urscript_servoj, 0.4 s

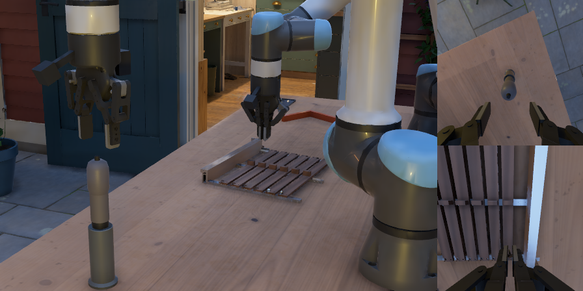R joints 31 18 110 126 95 129, 458 -47 85, 2 -8 -100, 99 -13 3, 6. L joints -42 1 103 104 90 25, 511 643 256, -1 0 -100, 92 -39 -1, 63. Camera 13 1418 513, 35 -89 -29, -93 -37 1
servoj([0.5437, 0.3114, 1.9188, 2.2042, 1.6593, 2.2503]) # right
rq_move(238) # right
servoj([-0.7301, 0.0145, 1.7932, 1.8081, 1.5686, 0.4384]) # left
rq_move(68) # left

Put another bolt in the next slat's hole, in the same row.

servoj([0.7506, 0.4957, 1.6139, 1.9456, 1.7515, 2.4688]) # right
rq_move(255) # right
servoj([-0.7309, 0.0145, 1.7932, 1.8076, 1.5672, 0.4376]) # left
